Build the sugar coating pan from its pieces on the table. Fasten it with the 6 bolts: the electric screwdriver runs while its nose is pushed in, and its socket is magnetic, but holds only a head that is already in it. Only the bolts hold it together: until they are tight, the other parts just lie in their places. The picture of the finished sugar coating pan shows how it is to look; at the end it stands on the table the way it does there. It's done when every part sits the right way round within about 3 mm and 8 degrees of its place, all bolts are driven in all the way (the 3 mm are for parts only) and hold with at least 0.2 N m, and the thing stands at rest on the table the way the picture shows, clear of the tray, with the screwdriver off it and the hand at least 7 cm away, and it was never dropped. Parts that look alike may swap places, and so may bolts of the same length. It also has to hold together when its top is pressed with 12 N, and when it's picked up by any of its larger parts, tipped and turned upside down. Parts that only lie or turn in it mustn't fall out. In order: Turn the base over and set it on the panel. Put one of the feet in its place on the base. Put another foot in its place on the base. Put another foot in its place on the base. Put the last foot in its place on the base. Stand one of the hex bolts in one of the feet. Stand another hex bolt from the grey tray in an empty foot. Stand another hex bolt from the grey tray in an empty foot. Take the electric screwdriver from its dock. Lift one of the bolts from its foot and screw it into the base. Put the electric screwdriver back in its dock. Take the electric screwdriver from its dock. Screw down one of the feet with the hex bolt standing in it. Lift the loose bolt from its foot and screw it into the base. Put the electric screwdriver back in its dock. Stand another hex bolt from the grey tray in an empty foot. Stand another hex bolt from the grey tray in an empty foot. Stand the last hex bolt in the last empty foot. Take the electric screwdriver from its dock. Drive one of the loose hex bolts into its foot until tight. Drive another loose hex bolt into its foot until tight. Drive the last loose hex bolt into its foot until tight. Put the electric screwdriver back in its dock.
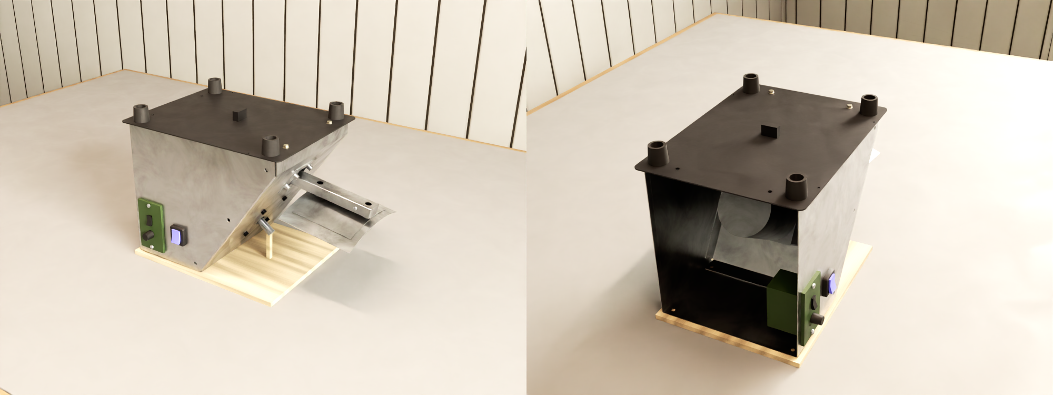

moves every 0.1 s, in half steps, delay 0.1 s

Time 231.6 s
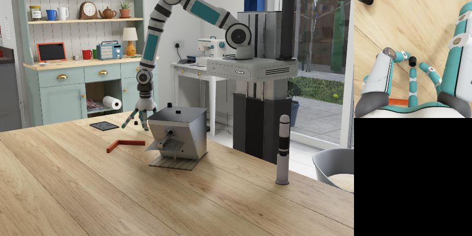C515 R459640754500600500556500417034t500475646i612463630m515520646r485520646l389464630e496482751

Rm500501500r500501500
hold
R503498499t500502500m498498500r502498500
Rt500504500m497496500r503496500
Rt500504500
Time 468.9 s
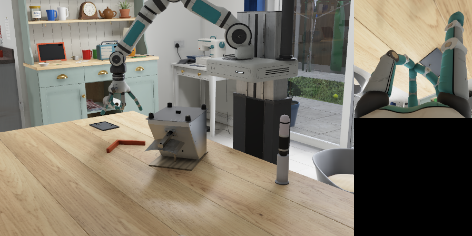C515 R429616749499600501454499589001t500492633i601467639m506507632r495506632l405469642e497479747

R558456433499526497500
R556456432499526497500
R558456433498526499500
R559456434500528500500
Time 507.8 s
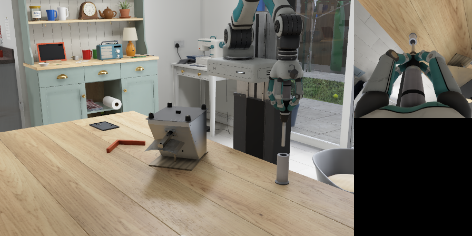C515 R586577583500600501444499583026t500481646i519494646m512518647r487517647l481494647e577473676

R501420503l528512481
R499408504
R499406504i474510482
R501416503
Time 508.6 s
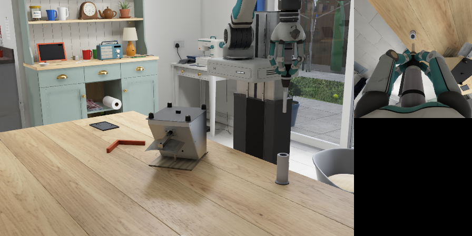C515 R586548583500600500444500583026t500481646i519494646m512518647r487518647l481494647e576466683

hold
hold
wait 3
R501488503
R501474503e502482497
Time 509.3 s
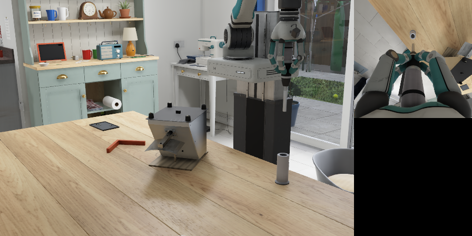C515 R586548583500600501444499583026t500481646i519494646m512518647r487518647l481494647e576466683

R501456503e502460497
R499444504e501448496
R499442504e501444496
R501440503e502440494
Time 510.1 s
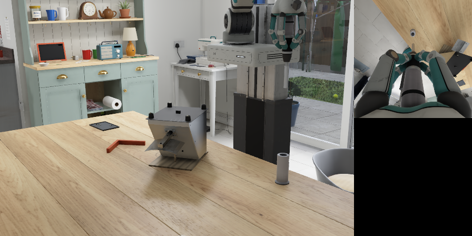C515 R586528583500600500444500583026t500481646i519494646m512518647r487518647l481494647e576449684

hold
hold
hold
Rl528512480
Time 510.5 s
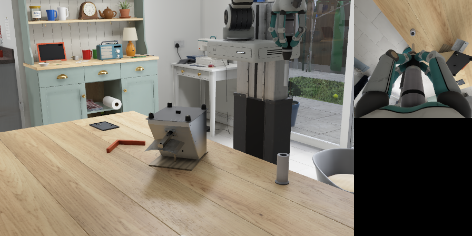C515 R586527583500600501444499583026t500481646i519494646m512518647r487518647l481494647e576445683

hold
hold
hold
B503500500
B512501500
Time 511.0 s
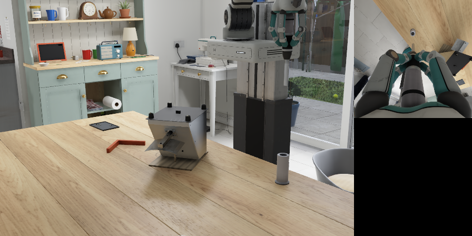C515 R586527583500600500444500583026t500481646i519494646m512518647r487518647l481494647e576445683

B523502500
B531503500
B531503500
B523503500
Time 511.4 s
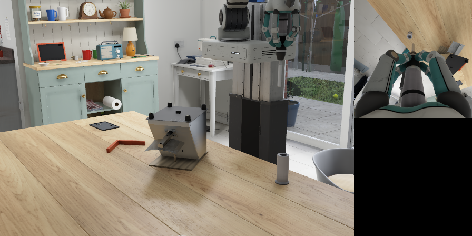C515 R578527576500600500444500583026t500481646i519494646m512518647r487518647l481494647e569445678

R504494508
hold
hold
hold
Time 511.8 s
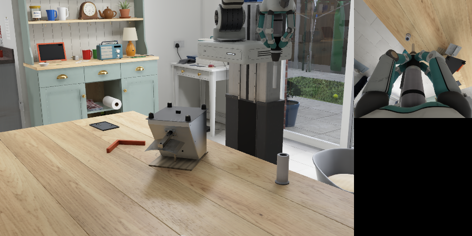C515 R576527574500600500444500583026t500481646i519494646m512518647r487518647l481494647e565445674

hold
Ri474510483
hold
hold
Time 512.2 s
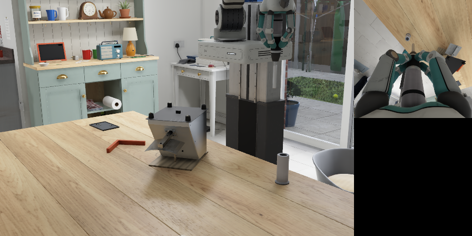C515 R575527574500600501444499583026t500481646i519494646m512518647r487518647l481494647e565445674

hold
hold
Rr520478482
hold
Rt499517490
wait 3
R492492509500492500500
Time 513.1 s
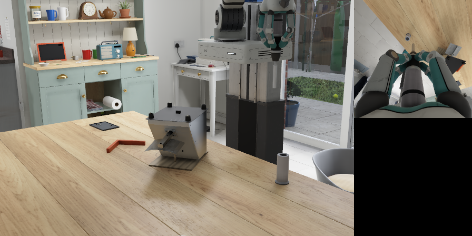C515 R575527574500600501444500583026t500481646i519494647m512518647r487518647l481494647e565445674

R479486517500482500500
R463488523499464497500
R451500525501444496500
R448512527501432496500
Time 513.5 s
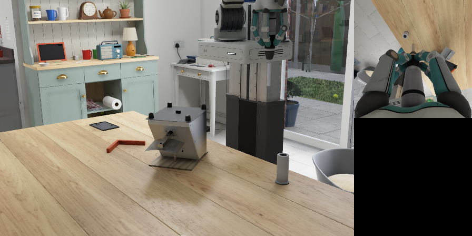C515 R568526577501600501424500565026t500481646i519494647m512518647r487518647l481494647e562442677

R452514528501430496500
R456512528501428496500
R460510526501428496500t499517490
R461508525499428494500t499517490
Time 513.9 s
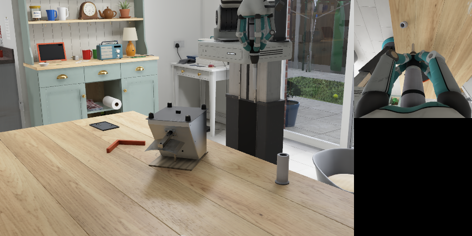C515 R559530582504600503403503524026t500481646i519494647m512518647r487518647l481494647e559440679

R461510522499428494500t499517490
R463510523499428494500t499517490m479477480
R465508522497428493500t499517490
R465508522497428493500t499517490
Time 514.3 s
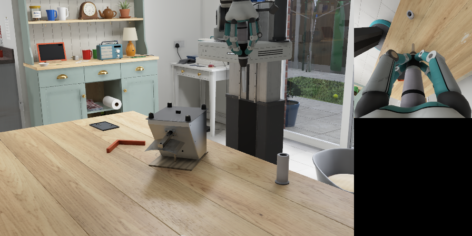C515 R551533586507600505405508470026t500481646i519494647m512518647r487518647l481494647e555439681

R464506521497430493500t499517490
R465506520496430492500t499517490
R466506518496428492500t499517490
R469508517496428492500t499517490
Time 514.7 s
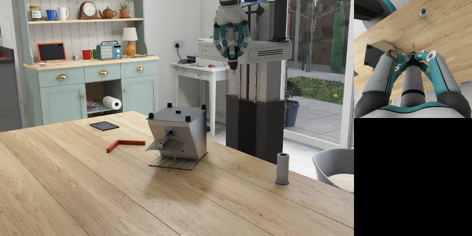C515 R543535591510599507439511422026t500481646i519494647m512518647r487518647l481494647e551438682

R470508519494428491500t499517490
R470508519494428491500t499517490
R468506519494430491500t499517490
R468506519494430491500t499517490
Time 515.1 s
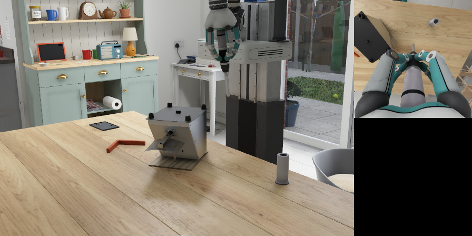C515 R537538593512599508482511402026t500481646i519494647m512518647r487518647l481494647e549439682

R468508519492428490500t499517490
R467508521492428490500t499517490
R467508521492430490500t499517490l528511480
R467510521491430489500t499517490
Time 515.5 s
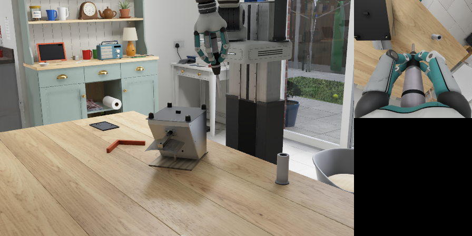C515 R529540597515598511535505406026t500481646i519494647m512518647r487518647l481494647e545439682

R465510520491430489500t499517490
R464508521490428490500t499517490
R464508521488428489500t499517490
R463510523489430488500t499517490
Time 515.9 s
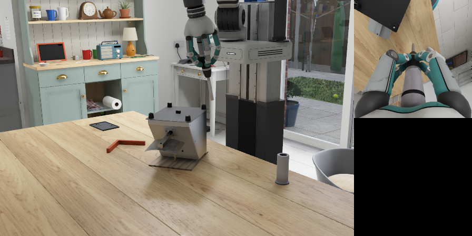C515 R522543601517598512578494437026t500481646i519494647m512518647r487518647l481494647e541440682

R460510523489430488500t499517490
R456510526488430489500t499517490
R452510528486430488500t499517490
R450518531487432487500t499517490
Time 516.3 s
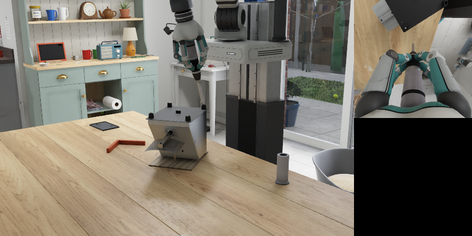C515 R513546606520597514597482485026t500481646i519494647m512518647r487518647l481494647e537441682

R447528532489438488500t499517490
R457534524491456492500t499517490r521478481
R478536514495480497500t499517490
R494528508t499517490
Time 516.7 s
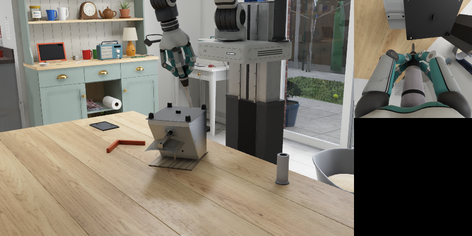C515 R502554611522596515593474525026t500481646i519494647m512518647r487518647l481494647e531445681

R499514504t499517490r520478482
Rt499517490
R499498504t499517490
hold
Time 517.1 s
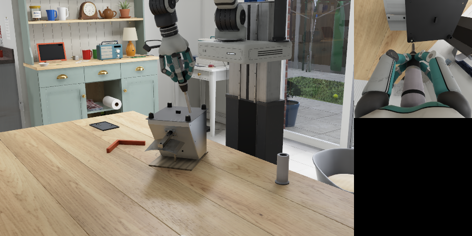C515 R502557611522596515593475525026t500481646i519494647m512518647r487518647l481494647e530445680

hold
R501494503500498500500
hold
hold
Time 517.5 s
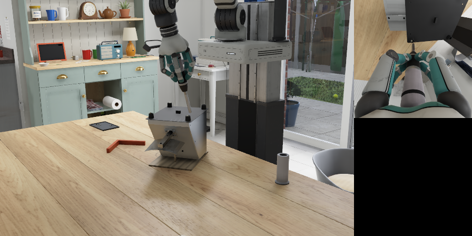C515 R502557611522596515593475526026t500481646i519494647m512518647r487518647l481494647e530445681

hold
R501496503i475511483
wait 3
Rt499517491
Rt499517491
Rt499517491
Rt499517490
Rt499517490
Rt499517490
Rt499517490i475510483
Rt499517490
Rt499517490
Rt499517490l528512480
Rt499517490
Rt499517490
Rt499517490
Rt499517490
Rt499517490
Rt499517490
Rt499517490
Rt499517490
Rt499517490
Rt499517490
Rt499517490
Rt499517490
Rt499517490
Rt499517490
Rt499517490
Rt499517490
Rt499517490
Rt499517490
Rt499517490
Rt499517490
Rt499517490
R494498501t499517490
R486502500501500503500t499517490
R484506499t499517490
R490506500t499517490
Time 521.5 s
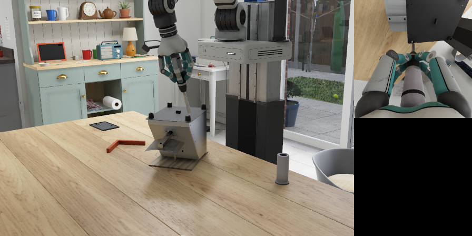C515 R500557611521597516594476526026t500481646i519494647m512518647r487518647l481494647e529447679

R496504502t499517490
Rt499517490
Rt499517490
Rt499517490
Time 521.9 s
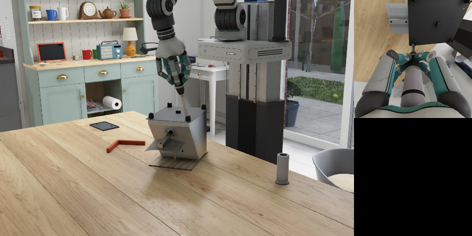C515 R499559610521597516594476526026t500481646i519494647m512518647r487518647l481494647e529447679

Rt499517490
Rt499517490r521479482
Rt499517490
Rt499517490
Rt499517490
Rt499517490
R499498504t499517490
R499500504t499517490
Rt499517490
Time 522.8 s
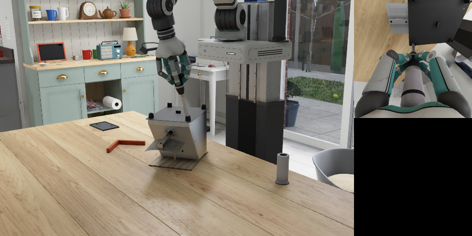C515 R499559610521597516594476526026t500481646i519494647m512518647r488518647l481494647e529447679

R501498503t499517490
R501498503t499517490
R501498503t499516490
R501500503t499516490r520478482
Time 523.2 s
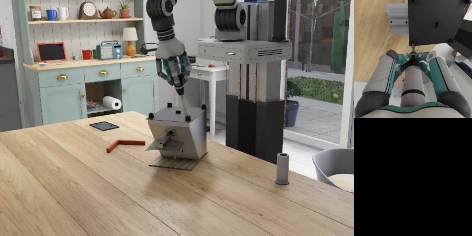C515 R499559610521597516594476526026t500481646i519494647m512518647r488518647l481494647e528448679

Rt499516490m478477479l529511479
Rt499516490
Rt499516490
Rt499516490
Rt499516490
Rt499516490
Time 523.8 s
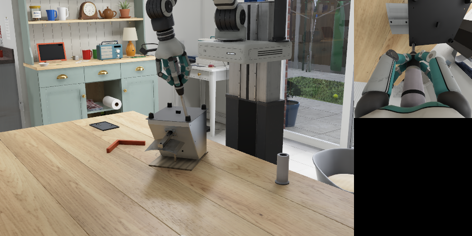C515 R499560610521596516594475526026t500481646i519494647m512518647r488518647l481494647e528448679

Rt499516491
Rt499516491
R504498505t499516491
Rt499516491
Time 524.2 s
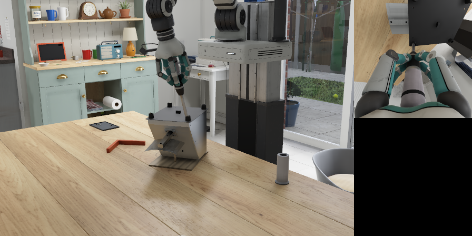C515 R499560610521597516594475526026t500481646i519494647m512518647r487518647l481494647e528448679

R505498506t499516491
R504498508t499516491
R504498508t499516491
R505498506t499516490
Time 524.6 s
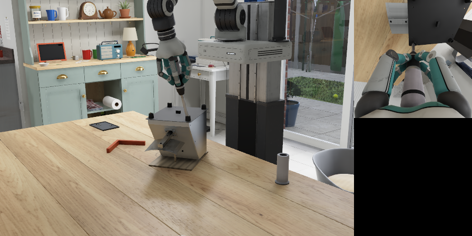C515 R500559611521597515594476526026t500481646i519494647m512518647r487518647l481494647e529447679

R505498506t499516490
Rt499516491
R504500505t499516491
R504498505t499516491
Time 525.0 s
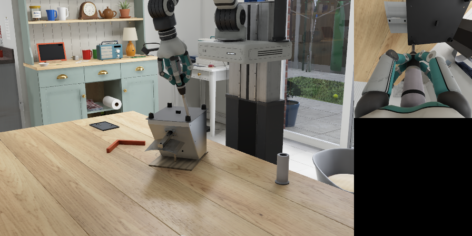C515 R501559611521597515594475526026t500481646i519494647m512518647r487518647l481494647e529447680

R505498506t499516491
Rt499516491
R503500507t499516491
Rt499516491
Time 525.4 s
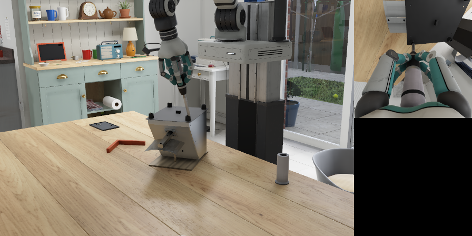C515 R501559612521597516594475526026t500481646i519494647m512518647r487518647l481494647e530446680

Rt499516491
Rt499516491
Rt499516491
Rt499516491
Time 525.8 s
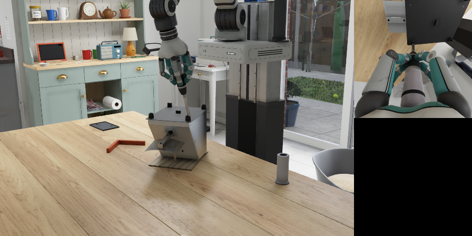C515 R501559612521597515594476526026t500481646i519494647m512518647r487518647l481494647e530446680

Rt499516491
Rt499516491
Rt499516491
Rt499516491
Rt499516491
Rt499516491
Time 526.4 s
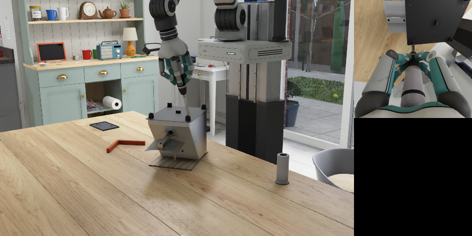C515 R501559612521597515594476526026t500481646i519494647m512518647r487518647l481494647e530446680

R501496503t499516491l528512479
R502496504498500503500t499516491
R507494507494500508500t499516491l529512479
R515492513493500514500t499516491
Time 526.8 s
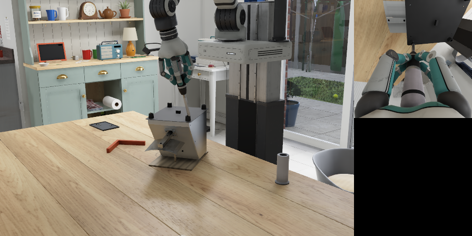C515 R501559612520597515594477526026t500481646i519494647m512518647r487518647l481494647e530445680

R522490517490500518500t499516491r521478481
R525490520488500518500t499516491r521478482l528512480
R524492519489500517500t499516491
R522492517490500515500t499516491l529512479
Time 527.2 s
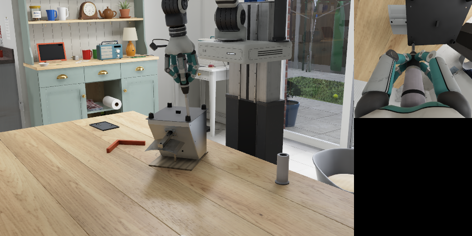C515 R505559615509599508596490527026t500481646i519494647m512518647r488518647l481494647e536438687

R517494514491500513500t499516491
R512494511493500510500t499516491
R508496506497500505500t499516491
Rt499516491
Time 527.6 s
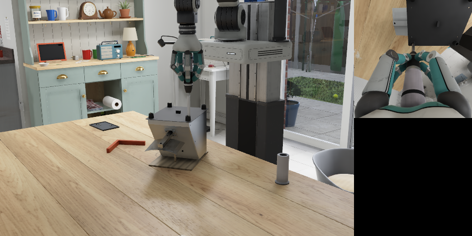C515 R509558617499600501596501527026t500481646i519494647m512518647r488518647l481494647e541434692

Rt499516491
Rt499516491
Rt499516491
Rt499516491
Rt499516491
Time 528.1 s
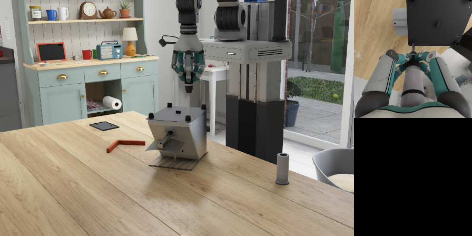C515 R509558617498600501596501527026t500481646i519494647m512518647r488518647l481494647e541434692

Rt499516491
Rt499516491
R499496504499492502500t499516491
R501498503499470502500t499516491
R502498504500452500500t499516491
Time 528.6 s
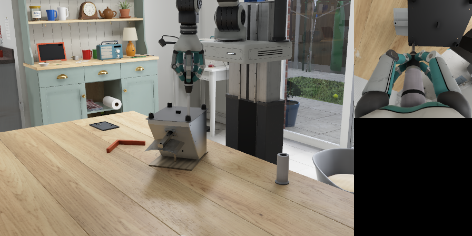C515 R509558617498600500595502532026t500481646i519494647m512518647r488518647l481494647e541434692

R502498504500444500500t499516491
R502496504500444500500t499516492
R501496506500450500500t499516492r520478482
R499498504500470500500t499516491
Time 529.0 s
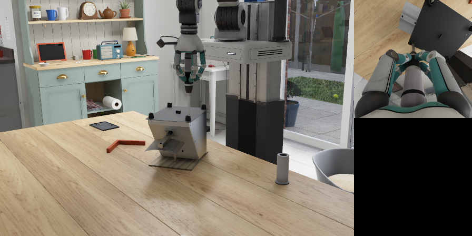C515 R509558617498600500571502570026t500481646i519494647m512518647r488518647l481494647e542433693

R501498503500506500500t499516491
R501498503500538500500t499516491
R501498503500560500500t499516491
R501498503500572500500t499516491
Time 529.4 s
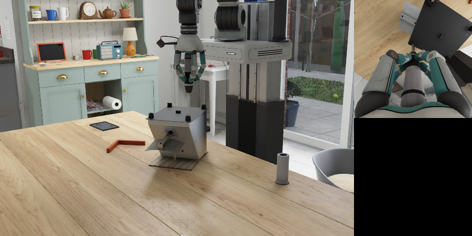C515 R509558617498600500581502559026t500481646i519494647m512518647r487518647l481494647e541433692

R501498503500574500500t499516491
R501498503500574500500t499516491
R501498503500574500500t499516491
R501498503500570500500t499516491l528512480
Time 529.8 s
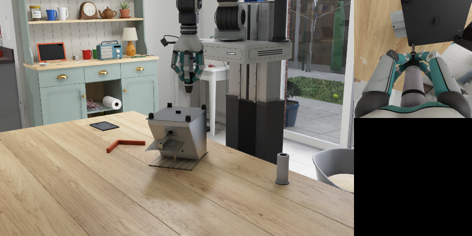C515 R509558617498600501600502507026t500481646i519494647m512518647r487518647l481494647e541434692

R501498503500560500500t499516491i476510484
R501498503500536500500t499516491
R501496503500498500500t499516491l529512479
R501496503500466500500t499516491
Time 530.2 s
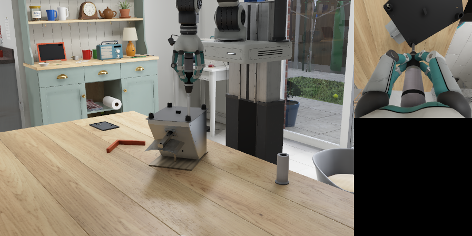C515 R509558617498600502597502476026t500481646i519494647m512518647r487518647l481494647e541434692

R501498503500450500500t499516491
R502498504500444500500t499516491
R502498504500442500500t499516491
R501498503500452500500t499516491
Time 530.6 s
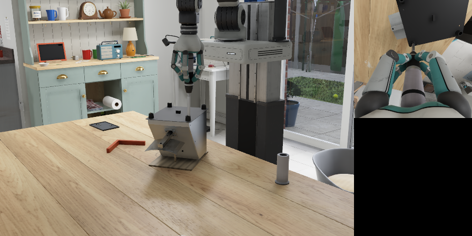C515 R509558617498600501599502510026t500481646i519494647m512518647r487518647l481494647e541434692

R501498503500474500500t499516491
Rt499516491
Rt499516491
Rt499516491
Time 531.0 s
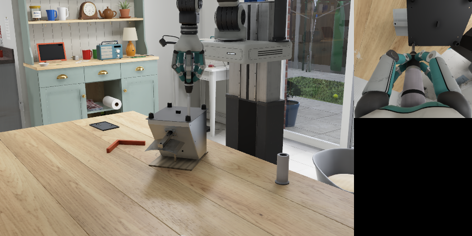C515 R509558617497600501596502527026t500481646i519494647m512518647r487518647l481494647e541434692

Rt499516491
Rt499516491
Rt499516491
Rt499516491
Rt499516491
Rt499516491
R501490503t499516491
R501476503t499516491
R503468499t499516491r521478481
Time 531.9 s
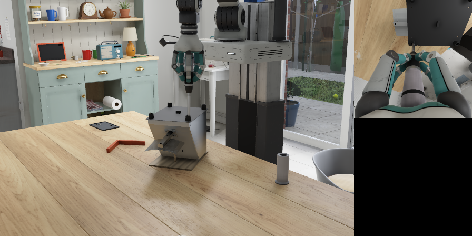C515 R509558617497600501596502527026t500481646i519494647m512518647r487518647l481494647e541434692

R510478500t499516491
R513492499t499516491
R511496498500498500500t499516491r520478482
R506496499t499516491
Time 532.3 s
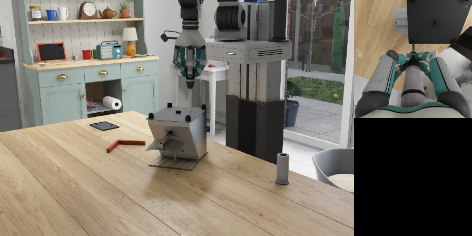C515 R511554616497600501596502527026t500481646i519494647m512518647r488518647l481494647e543432694

Rt499516491
R502496504t499516491r521478481
Rt499516491
Rt499516491
